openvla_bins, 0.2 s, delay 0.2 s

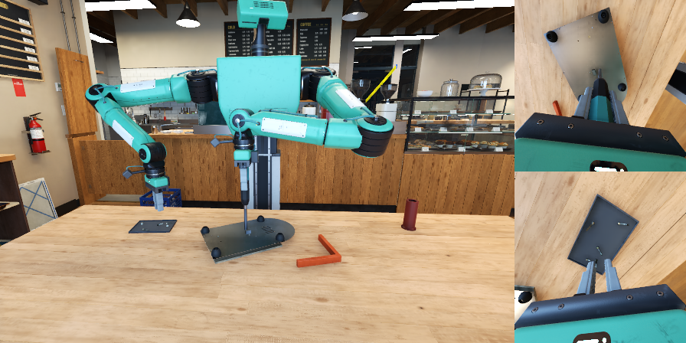R -372 134 937, 1 97 24, -66 -18 73, 17. L -40 44 813, 2 97 24, 8 -24 97, 28. Base. Camera 431, -1 -97 -24

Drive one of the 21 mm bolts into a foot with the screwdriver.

128 128 128 128 128 128 38 128 132 129 129 128 128 0 128 128 128
